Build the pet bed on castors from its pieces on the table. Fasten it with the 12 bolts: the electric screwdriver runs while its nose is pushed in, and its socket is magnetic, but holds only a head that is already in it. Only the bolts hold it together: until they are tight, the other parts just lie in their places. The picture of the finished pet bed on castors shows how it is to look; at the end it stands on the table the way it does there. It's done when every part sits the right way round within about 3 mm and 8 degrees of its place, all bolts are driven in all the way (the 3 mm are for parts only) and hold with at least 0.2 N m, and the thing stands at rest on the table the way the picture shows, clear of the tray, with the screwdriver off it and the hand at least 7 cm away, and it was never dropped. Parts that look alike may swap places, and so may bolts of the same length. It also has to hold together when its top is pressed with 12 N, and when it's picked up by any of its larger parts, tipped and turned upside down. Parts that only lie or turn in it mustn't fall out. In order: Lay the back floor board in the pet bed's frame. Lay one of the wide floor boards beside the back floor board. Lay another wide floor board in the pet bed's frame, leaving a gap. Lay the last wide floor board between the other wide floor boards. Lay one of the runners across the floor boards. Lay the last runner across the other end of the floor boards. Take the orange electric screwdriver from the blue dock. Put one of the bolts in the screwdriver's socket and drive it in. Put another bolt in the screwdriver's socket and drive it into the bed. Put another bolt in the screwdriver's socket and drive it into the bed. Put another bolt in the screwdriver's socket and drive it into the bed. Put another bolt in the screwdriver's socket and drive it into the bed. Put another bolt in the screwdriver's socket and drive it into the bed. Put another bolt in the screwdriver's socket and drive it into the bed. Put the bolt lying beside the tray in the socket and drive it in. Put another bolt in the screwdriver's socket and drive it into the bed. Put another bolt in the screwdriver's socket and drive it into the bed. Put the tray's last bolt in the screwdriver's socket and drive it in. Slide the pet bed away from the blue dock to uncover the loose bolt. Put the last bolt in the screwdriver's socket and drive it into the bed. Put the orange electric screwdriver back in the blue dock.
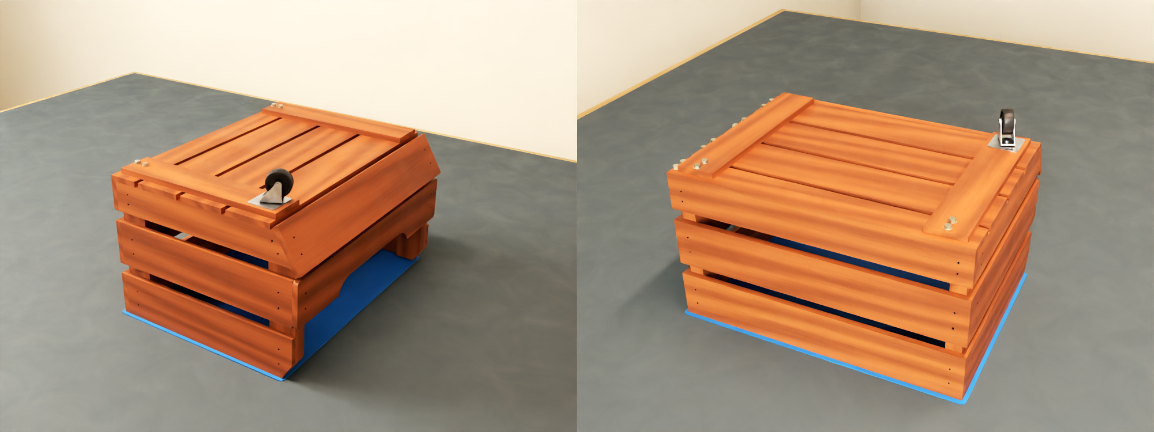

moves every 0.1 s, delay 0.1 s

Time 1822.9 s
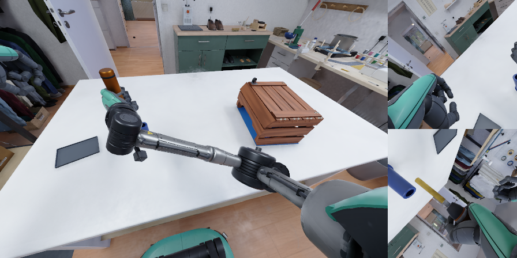C547 R453563337520512597403515518000t534565602i520539566m505538566r491534562l478532559e543583287 L397550323501598518497518402001t517465607i518441608m507457574r490460566l479461559e376550221 E486537

hold
hold
Rm500510493
hold
hold
hold
Rr499510493
hold
Ri501507491
hold
hold
hold
hold
hold
hold
hold
Rr499510492
hold
hold
hold
hold
hold
hold
hold
Rl500508488
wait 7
R501499500
R501499503i500508491
R501499508
R502499516
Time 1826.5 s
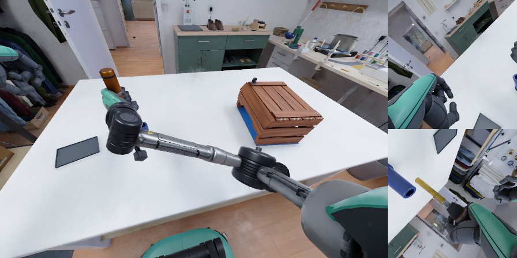C547 R453563338520512597403515518000t534565602i520539566m505538566r491534562l478532559e544582287 L397550323501598518497518402001t517465607i518441608m507457574r490460566l479461559e376550221 E486537

R503499523500499501500
R504499527
R504499527
R502502522l500509489
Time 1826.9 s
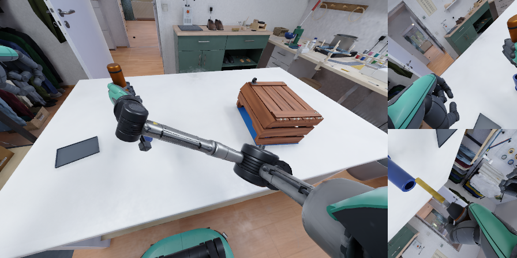C547 R454563348520512597403515518000t534565602i520539566m505538566r491534562l478532559e546581289 L397550323501598518497518402001t517465607i518441608m507457574r490460566l479461559e376550221 E486537

R501505515
R501509507m500509492
R501511502
R500514499
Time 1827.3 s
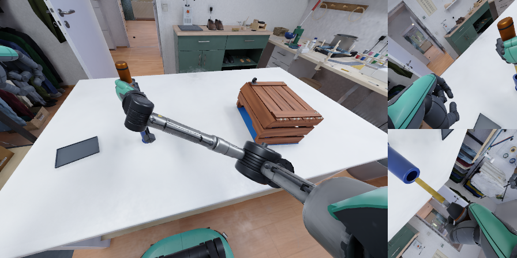C547 R455566353519512597403514518000t534565602i520539566m506538566r491534562l478532559e547581289 L397550323501598518497518402001t517465607i518441608m507457574r490460566l479461559e376550221 E486537

R500516499r498510493
R500519499
R500522500
R501524500e505505496
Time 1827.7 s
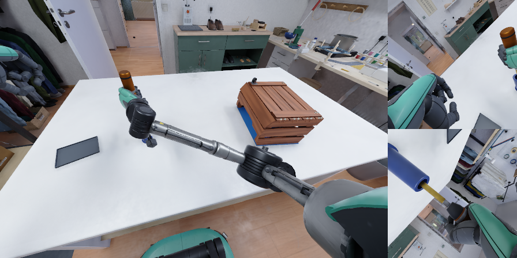C547 R455573353519512597403514518000t534565602i520539566m506537566r490534562l478532559e548584286 L397550323501598518497518402001t517465607i518441608m507457574r490460566l479461559e376550221 E486537

R500524499m500510493
R500521499i501507490l499509489
R500516499
R500511500m499510493
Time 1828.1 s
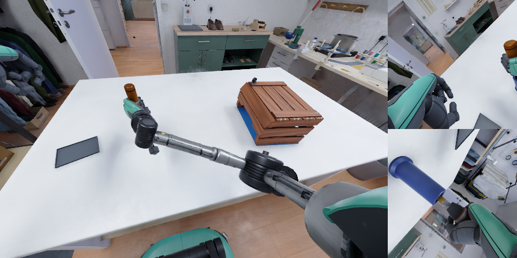C547 R455583353519512597403514518000t534565602i520539566m506538566r490534562l478532559e549586284 L397550323501598518497518402001t517465607i518441608m507457574r490460566l479461559e376550221 E486537

R501509500r499510492
R500506500
R500503499l500509489
R500502499
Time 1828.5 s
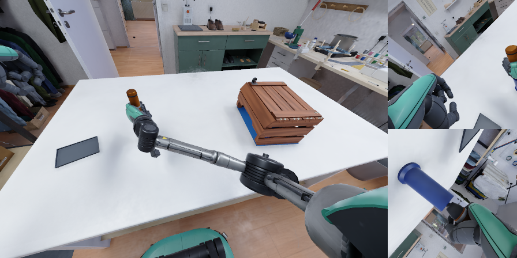C547 R455587353519512597403514518000t534565602i520539566m505538566r490534562l478532559e550587283 L397550323501598518497518402001t517465607i518441608m507457574r490460566l479461559e376550221 E486537

hold
R501500500
hold
Ri500508491
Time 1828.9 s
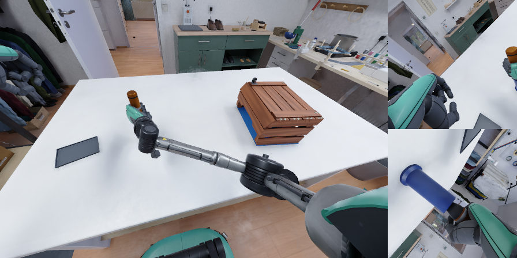C547 R455587353519512597403514518000t534565602i520539566m505538566r490534562l478532559e550587283 L397550323501598518497518402001t517465607i518441608m507457574r490460566l479461559e376550221 E486537

Rm500510493
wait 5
R500500499r499510493
R500502499
R500503500
R500503500
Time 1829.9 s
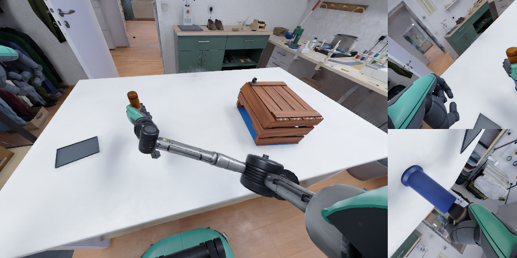C547 R455588353519512597403514518000t534565602i520539566m505538566r491534562l478532559e550587283 L397550323501598518497518402001t517465607i518441608m507457574r490460566l479461559e376550221 E486537

R500502500
hold
R501500500
hold
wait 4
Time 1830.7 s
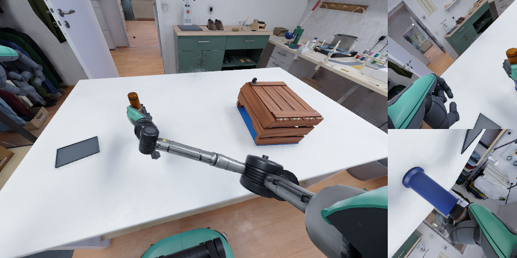C547 R455589353520512597403514518000t534565602i520539566m505538566r491534562l478532559e550587283 L397550323501598518497518402001t517465607i518441608m507457574r490460566l479461559e376550221 E486537

hold
R501500500t500501500i500500501m500501499r500501499l501502499
Rt499493507i500495514m500500506r500500501
R501500500t496473519i501507543m500506529r500499516l501500505
Rt489450523i503541557m499530550r497521548l499506528
Rt483437514i504568543m498561550r495551557l495535546
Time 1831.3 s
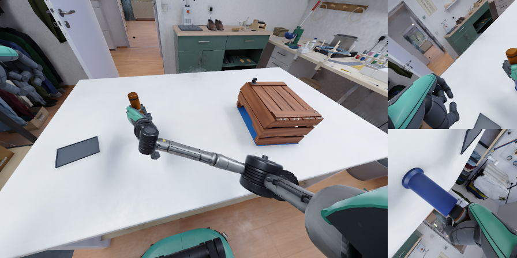C547 R455589353520513597403514518000t534549616i520536595m506538585r491532572l478531565e550588283 L397550323501598518497518402001t517465607i518441608m507457574r490460566l479461559e376550221 E486537

Rt485453504i501554517m499555530r497571540l494565537
Rt490470496i498529499m500541508r499555512l495566513
Rt495487497m500518500
Ri499505499m500510499r501510498l500514494
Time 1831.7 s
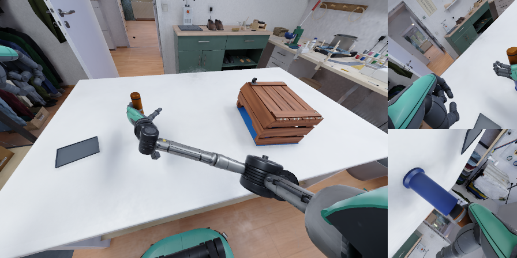C547 R455589353520512597403514518092t517492624i522600626m504600626r487601623l472597606e550587283 L397550323501598518497518402001t517465607i518441608m507457574r490460566l479461559e376550221 E486537

Ri500504499l500505497
Ri500503499
Rr500501500
hold
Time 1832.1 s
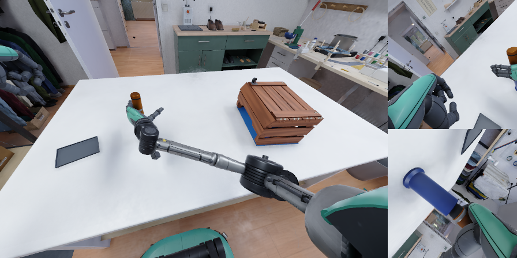C547 R455589353519512597403514518096t515488623i521603625m504606625r488607622l472603603e550587283 L397550323501598518497518402001t517465607i518441608m507457574r490460566l479461559e376550221 E486537

R500500499
R500499496
R499499490
R497498484
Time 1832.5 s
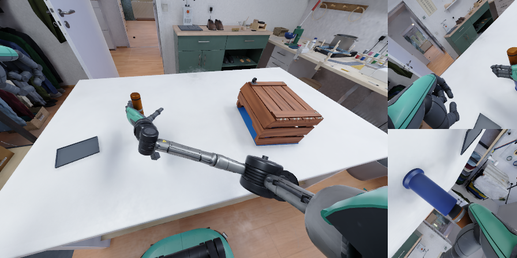C547 R455589351520512597403514518096t515488623i521602625m504606625r488607622l472602603e550588282 L397550323501598518497518402001t517465607i518441608m507457574r490460566l479461559e376550221 E486537

R495497476
R494496470
R493495464
R492495460e492506491
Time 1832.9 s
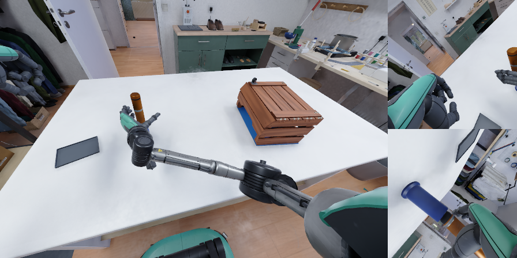C547 R452588340519513597403514517096t515488623i521602625m504607625r488607622l472602603e548591279 L397550323501598518497518402001t517465607i518441608m507457574r490460566l479461559e376550221 E486537

R491495459
R492495462
R494496470
R495497479
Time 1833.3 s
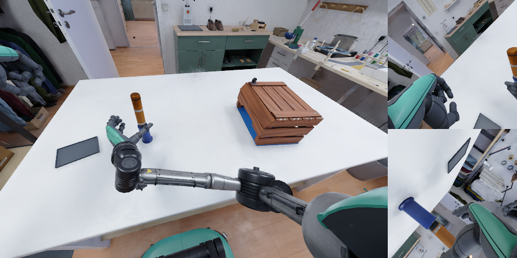C547 R449586324519512597403514517096t515488623i521602625m504607625r488607622l472602603e544593275 L397550323501598518497518402001t517465607i518441608m507457574r490460566l479461559e376550221 E486537

R498498490
hold
R500500500
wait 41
Lt500504499i500497499
Lt500510499i499491499
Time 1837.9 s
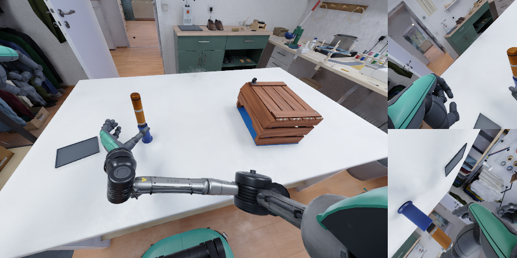C547 R448586322519512597403514517096t515488623i521602625m504607625r488607622l472602603e543594274 L397550323501598518497518402001t517465607i518441608m507457574r490460566l479461559e376550221 E486537

Lt499514501i498486500
Lt498516502i498484501
Lt498512502i498488501
hold
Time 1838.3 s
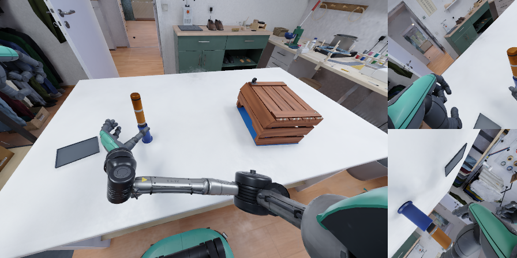C547 R448586322519512597403514517096t515488623i521602625m504607625r488607622l472602603e543594274 L397550323501598518497518402025t516480608i516425608m507457574r490460566l479461559e376550221 E486537

hold
hold
Lt500501500
hold
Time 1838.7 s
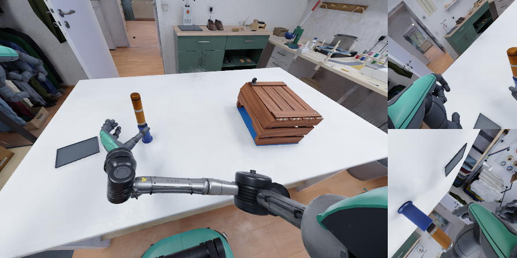C547 R448586322519512597403514517096t515488623i521602625m504607625r488607622l472602603e543594274 L397550323501598518497518402031t515485608i516421609m507457574r490460566l479461559e376550221 E486537

hold
hold
hold
hold
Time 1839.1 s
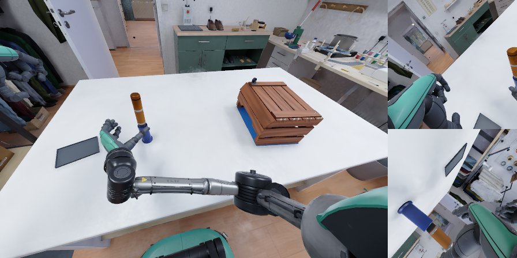C547 R448586322519512597403514517096t515488623i521602625m504607625r488607622l472602603e543594274 L397550323501598518497518402032t515486608i516421609m507457574r490460566l479461559e376550221 E486537

hold
hold
hold
hold
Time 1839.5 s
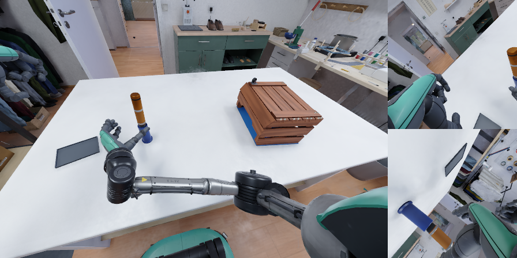C547 R448586322519512597403514517096t515488623i521602625m504607625r488607622l472602603e543594274 L397550323501598518497518402032t515486608i516421609m507457574r490460566l479461559e376550221 E486537

done
